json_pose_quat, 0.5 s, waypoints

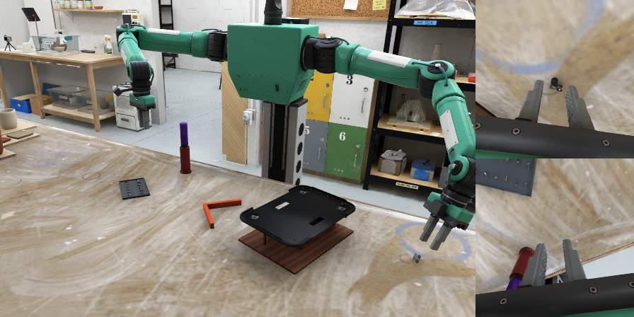R 486 -328 198, 0 0 -100, -26 -96 0, 22. L 523 718 54, 25 -25 -94, 71 70 0, 30. Base. Camera 1541 709 650, -80 -47 -38, -51 86 1
{"right": {"position": [0.486, -0.328, 0.198], "rotation": [0.000, -0.991, 0.133, 0.001], "gripper": 0.022}, "left": {"position": [0.523, 0.718, 0.054], "rotation": [0.164, 0.380, 0.908, -0.068], "gripper": 0.030}, "base": [0.000, 0.000, 0.000]}

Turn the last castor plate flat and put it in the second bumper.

{"right": {"rotation": [0.001, -0.991, 0.133, 0.002]}, "left": {"position": [0.526, 0.716, 0.049]}}
